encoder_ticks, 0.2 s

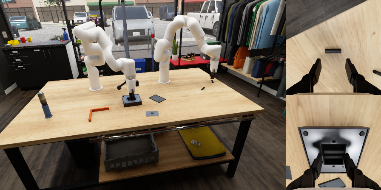R joints 1 19 41 131 -20 37 144, 396 -25 54, 0 0 -100, -100 -5 0, 53. L joints -36 16 -39 132 16 37 -18, 181 764 65, -1 0 -100, 92 -38 0, 60. Camera 1522 -112 629, -88 14 -45, 17 98 -4
2059,2259,2512,3537,1824,2469,3686,53,1642,2225,1608,3544,2228,2473,1840,60

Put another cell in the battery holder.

2059,2259,2512,3537,1824,2469,3686,53,1635,2239,1615,3537,2240,2470,1832,57
